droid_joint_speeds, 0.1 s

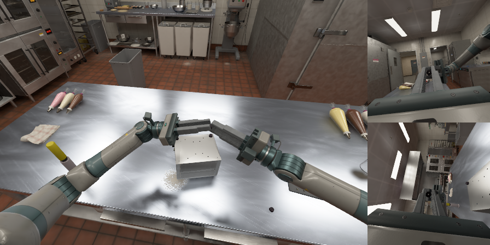R joints 38 51 -62 124 -136 -4 106, 546 -34 352, 42 90 13, 0 14 -99, 18. L joints 30 32 -41 103 -36 45 -86, 543 -8 359, 0 -96 29, -100 -1 0, 17. Torso joints 783. Camera 137 12 752, 71 11 -69, 15 -99 0

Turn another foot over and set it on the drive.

[0.03, 0.00, -0.04, 0.00, 0.01, -0.02, 0.01, 0.74, 0.00, 0.00, 0.00, 0.00, 0.00, 0.00, 0.00, 0.93, 0.000]
